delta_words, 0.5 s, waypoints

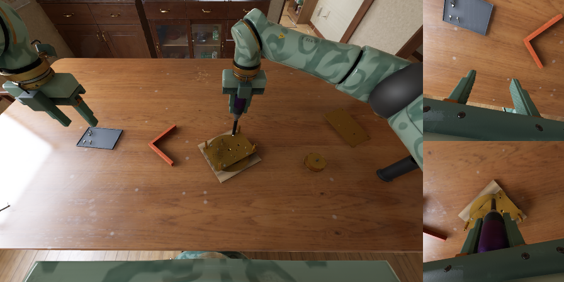R 85 367 382, 0 100 -1, 100 0 -2, 33. L -334 309 277, 0 100 0, 100 0 -1, 60. Base. Head 0 55. Camera 533, 0 82 57, 100 0 0

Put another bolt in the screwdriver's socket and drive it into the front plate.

R down 2 tipaway 0 close 33 L right 0
